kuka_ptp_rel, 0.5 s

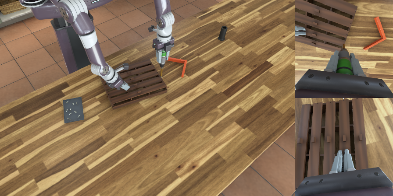R joints -18 82 15 69 84 31 27, 452 60 61, 0 53 -85, 100 0 0, 8. L joints 10 58 9 93 0 21 -10, 479 264 186, 1 0 -100, 0 100 0, 33. Torso joints 872. Base. Camera 1247 -292 1022, -54 33 -77, 51 86 1

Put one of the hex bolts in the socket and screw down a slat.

R: GRIP(9.1)
L: PTP_REL {A1 -0.06, A2 -1.23, A3 -0.50, A4 0.22, A5 -0.03, A6 1.51, A7 0.09}
L: GRIP(1.4)
